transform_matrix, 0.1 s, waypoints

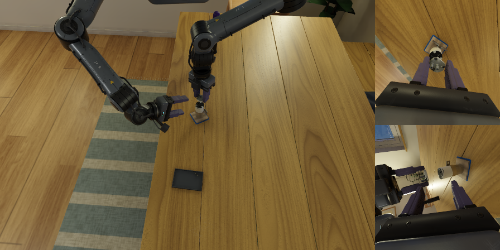R 449 -10 126, -44 82 -36, 23 -28 -93, 60. L 416 71 140, 0 3 -100, 69 73 2, 36. Base. Camera 1112 -28 918, -58 3 -81, 6 100 0
right matrix: 0.867 0.231 -0.442 0.449 0.495 -0.282 0.822 -0.010 0.066 -0.931 -0.359 0.126; gripper: 0.060
left matrix: -0.727 0.687 -0.004 0.416 0.687 0.726 0.030 0.071 0.023 0.019 -1.000 0.140; gripper: 0.036
base: 0.000 0.000 0.000

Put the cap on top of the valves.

right matrix: 0.869 0.232 -0.437 0.450 0.490 -0.296 0.820 -0.010 0.061 -0.927 -0.371 0.126
left matrix: -0.727 0.687 0.005 0.415 0.687 0.726 0.029 0.070 0.016 0.024 -1.000 0.118; gripper: 0.033
